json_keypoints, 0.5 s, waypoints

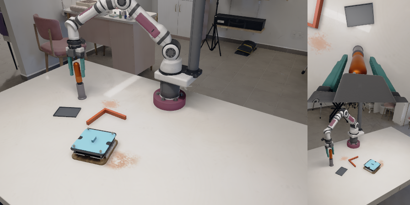R 221 -423 903, 13 4 -99, 26 -96 0, 56. Camera 973 529 1455, -71 -46 -53, -54 84 0
{"arm": {"points": [204.8, -427.5, 1022.1, 210.7, -386.2, 903.3, 230.6, -459.5, 903.1]}}

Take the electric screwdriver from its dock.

{"arm": {"points": [204.8, -425.9, 1002.8, 210.6, -384.7, 884.0, 230.5, -458.0, 883.8]}}
